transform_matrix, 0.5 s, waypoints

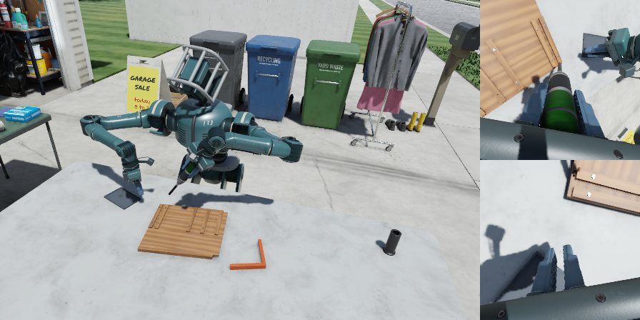R 372 -166 75, 1 22 -98, 82 56 13, 11. L 387 77 243, 0 -57 -82, -47 -73 50, 35. Base. Camera 1360 533 930, -83 -21 -51, -27 96 4
right matrix: -0.576 0.818 0.006 0.372 0.799 0.561 0.217 -0.166 0.174 0.129 -0.976 0.075; gripper: 0.011
left matrix: 0.884 -0.467 -0.003 0.387 -0.386 -0.727 -0.568 0.077 0.263 0.504 -0.823 0.243; gripper: 0.035
base: 0.000 0.000 0.000

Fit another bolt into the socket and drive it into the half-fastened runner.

right matrix: -0.724 0.690 0.000 0.367 0.690 0.724 0.023 -0.278 0.016 0.017 -1.000 0.067
left matrix: 0.885 -0.466 -0.003 0.387 -0.385 -0.727 -0.569 0.077 0.263 0.505 -0.822 0.243; gripper: 0.000
